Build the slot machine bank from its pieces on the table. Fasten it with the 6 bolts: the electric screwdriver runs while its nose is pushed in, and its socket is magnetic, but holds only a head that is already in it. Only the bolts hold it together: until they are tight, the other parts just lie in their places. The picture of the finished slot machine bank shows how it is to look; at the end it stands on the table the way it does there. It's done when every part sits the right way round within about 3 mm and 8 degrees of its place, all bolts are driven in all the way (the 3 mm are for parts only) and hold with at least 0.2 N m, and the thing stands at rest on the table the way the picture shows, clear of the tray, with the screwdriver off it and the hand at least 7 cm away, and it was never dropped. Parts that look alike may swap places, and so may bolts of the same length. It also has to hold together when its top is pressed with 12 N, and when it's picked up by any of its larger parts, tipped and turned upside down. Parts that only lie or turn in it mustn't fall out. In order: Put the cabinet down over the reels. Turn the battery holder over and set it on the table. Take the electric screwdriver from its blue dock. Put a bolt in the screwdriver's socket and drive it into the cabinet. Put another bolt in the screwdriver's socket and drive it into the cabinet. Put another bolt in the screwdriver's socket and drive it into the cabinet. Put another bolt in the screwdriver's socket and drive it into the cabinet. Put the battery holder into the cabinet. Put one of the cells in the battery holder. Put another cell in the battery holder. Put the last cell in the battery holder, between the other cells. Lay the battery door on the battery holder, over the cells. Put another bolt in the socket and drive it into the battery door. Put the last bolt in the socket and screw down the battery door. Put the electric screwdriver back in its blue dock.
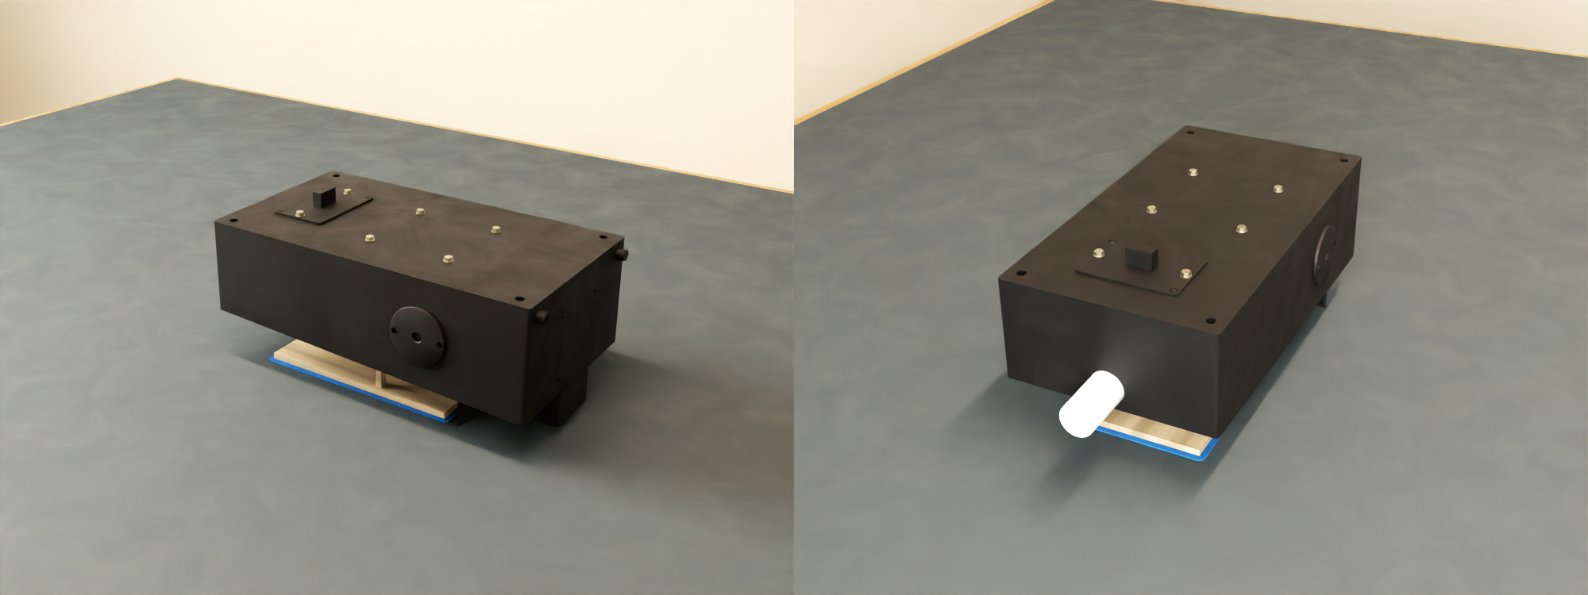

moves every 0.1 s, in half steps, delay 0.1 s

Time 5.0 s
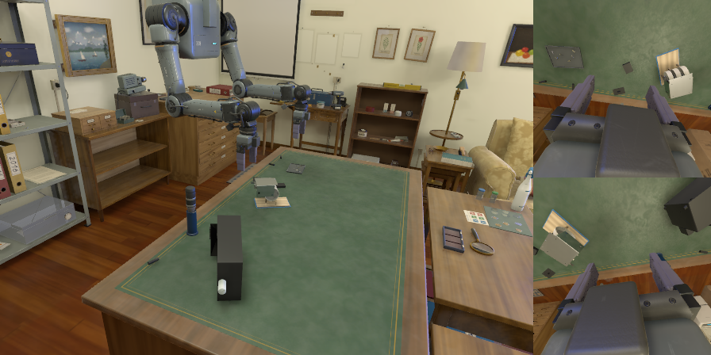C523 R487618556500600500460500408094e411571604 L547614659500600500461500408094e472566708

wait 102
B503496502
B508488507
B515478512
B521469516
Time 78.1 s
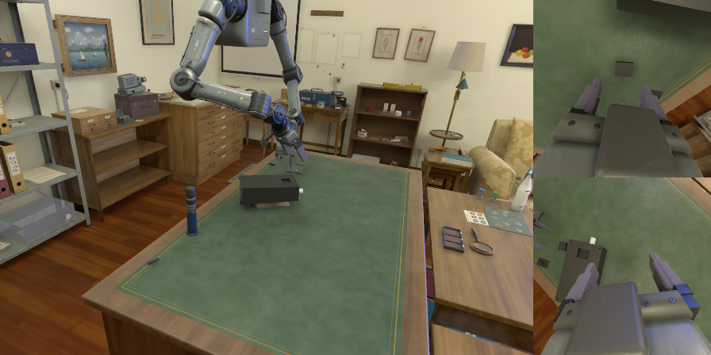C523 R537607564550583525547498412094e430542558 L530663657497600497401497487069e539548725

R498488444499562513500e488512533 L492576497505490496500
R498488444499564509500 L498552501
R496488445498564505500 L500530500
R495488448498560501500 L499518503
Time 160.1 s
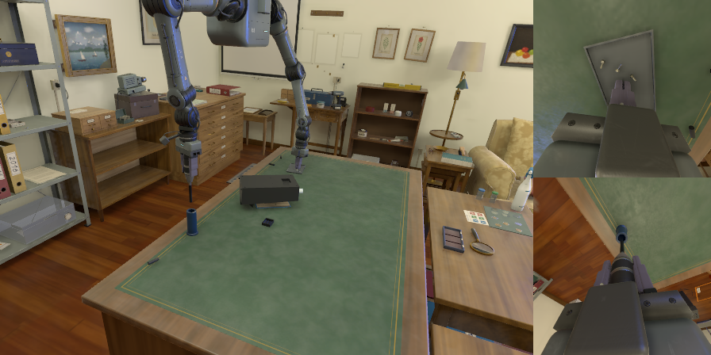C523 R434620536501600500573499431037e425477517 L558685724495600494421500561002e543543736

R544496551509496490500 L505450496501490502500
R558494564512496486500 L507450486502476504500
R566494572513494486500 L510460474502460506500
R569494575513494486500 L515472463503446507500
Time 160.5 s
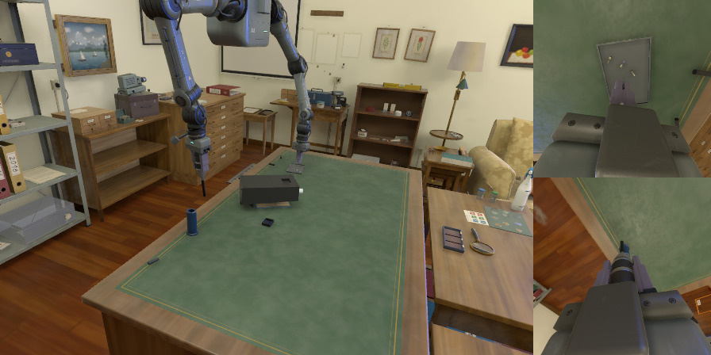C523 R444620548510599507574498433037e424479518 L559674722494600495414498550002e547535747

R570494577515496485500 L516480461504440509500
R570494577514496483500 L516482461505438511500e506502489
R568494577515496485500 L516480462507438510500
R568496577515496485500 L516480462507438510500
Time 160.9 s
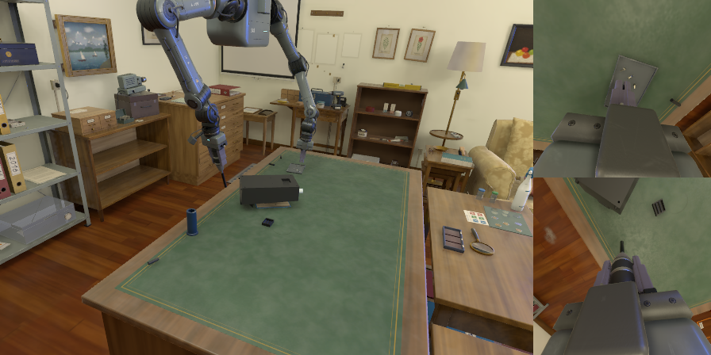C523 R460619565521596518576496436037e420486521 L563670714490599495401490506002e548535747

R568496577515496485500 L514480461507438510500
R566496578515496485500 L514480461508438509500
R566496578515498485500 L516480461510438509500
R566496576517500484500 L516480462510438509500
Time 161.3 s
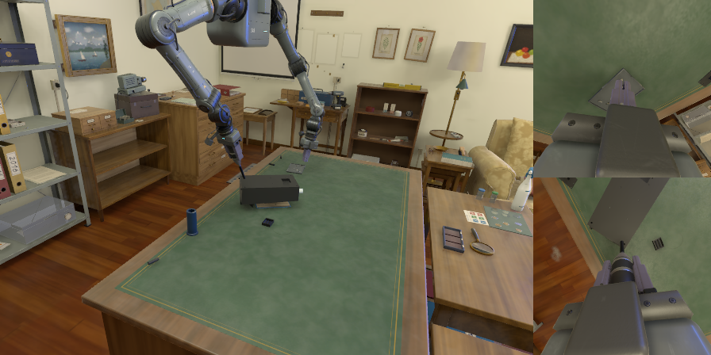C523 R475619582531590530578494437037e416498527 L566665705485599495411484458002e547536744

R567498576517500484500 L516480462510438509500
R567500576514500483500 L516480462513438510500
R567500576514502483500 L516480461513438510500
R566502576515502485500 L516478461513440510500
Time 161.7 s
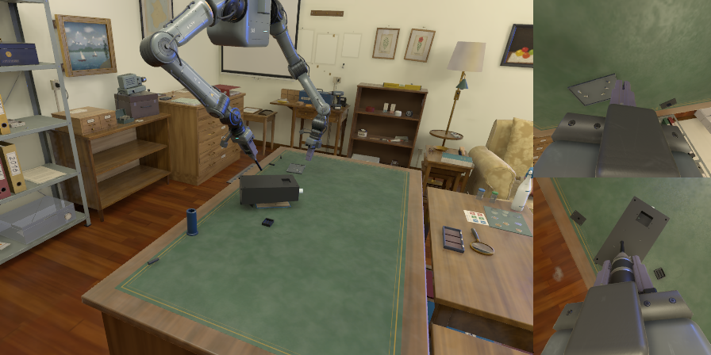C523 R491619599542581540577491436037e414513535 L569660696481598496442485420002e547539739

R567504574515502485500 L516478462515440509500e510506467
R568506573516504482500 L518480462515438509500
R567508574516506482500 L518480460515438509500
R565508574514508483500 L514480461517440508500
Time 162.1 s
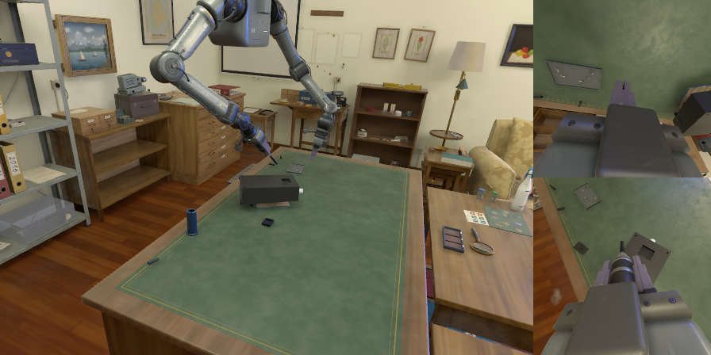C523 R506620616553570548574490433037e416528547 L573655687476597496486492401002e549541732

R568510571514508481500 L515478463518440507500
R567514569514508481500 L516478462518440507500
R567514569514510481500 L511478460517444508500
R566516572514510481500 L502478460514450507500
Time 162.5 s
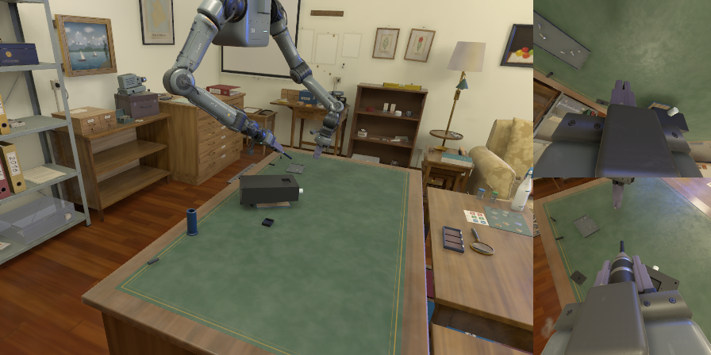C523 R522623632565556551568487428037e422541562 L576650678472596497532506405002e550543723

R563516571514510481500 L491482469511466504500
R558516564512510482500 L482486479
R543512549507506486500 L482492488
R526506530505504491500 L489496494
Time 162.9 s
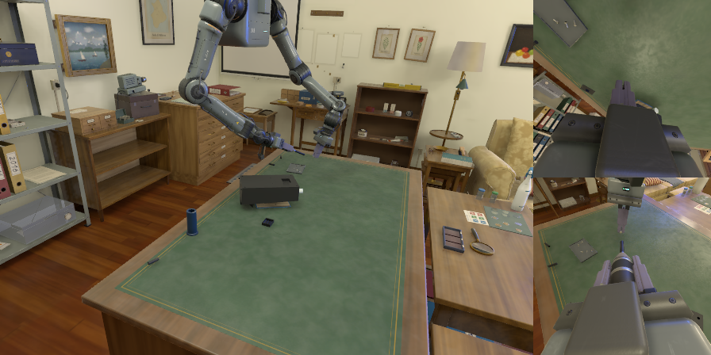C523 R536627647576541550560485422037e431550579 L573647672470595497550513414002e549544719

R514504513 L495496493
R507502506501502497500
R503500503
R501500502 L498500501
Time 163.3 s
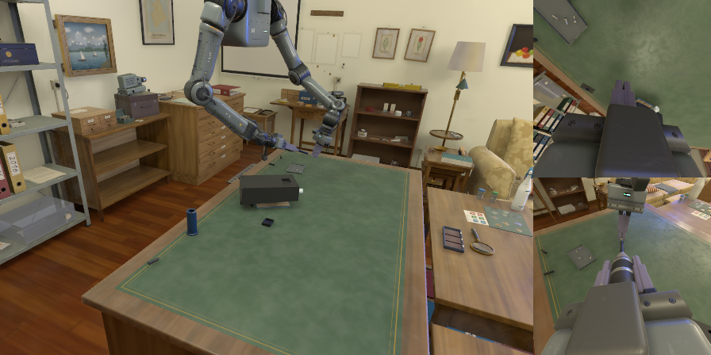C523 R539628650578537550558484420037e435553584 L572646671470595497550513414002e548544719

R501500502
R500500500502500499500 L500500500
hold
hold
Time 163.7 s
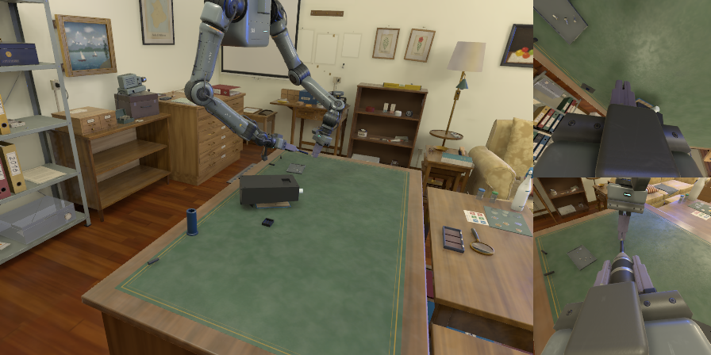C523 R539628651578537550558484420037e436553585 L572646671470595497550513414002e548544720

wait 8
L497496497
L487490490
L481486486
L481486486502498499500
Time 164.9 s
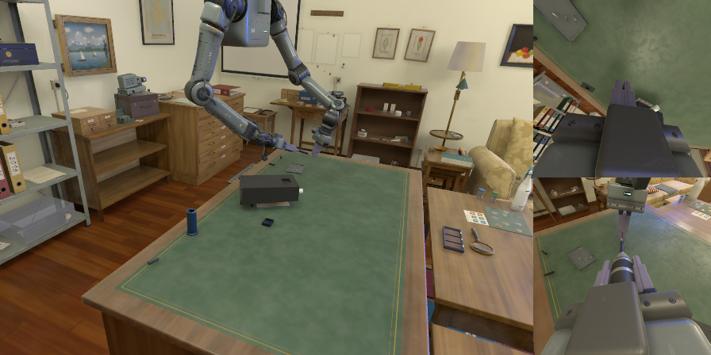C523 R539628651578537550558484420037e436553584 L571645670470595497550513414002e547545720

L484488489
L488492492
L491494495
L494494496
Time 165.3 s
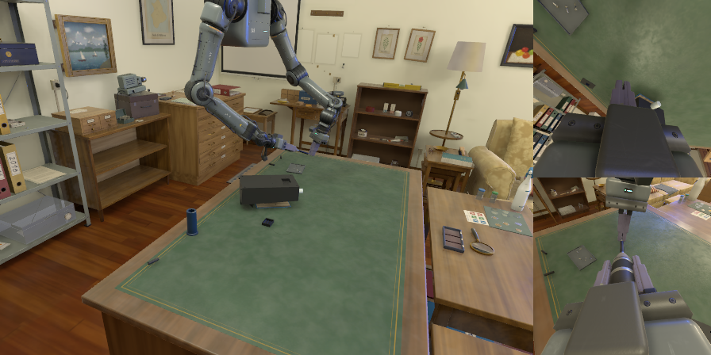C523 R539628651578537550558484420037e436553584 L567642668470595497550513415002e545546721

L496496495
L496498495
L496498495
hold
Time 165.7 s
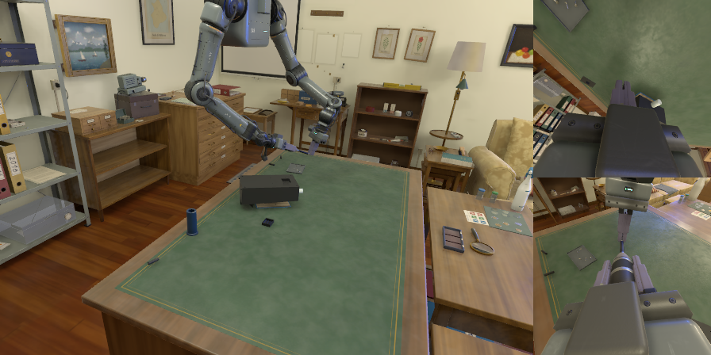C523 R539628651578537550558484420037e436553584 L566641667470595497550513415002e544546721

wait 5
L497500499
L497502497
L497502497500502500500
L497502497
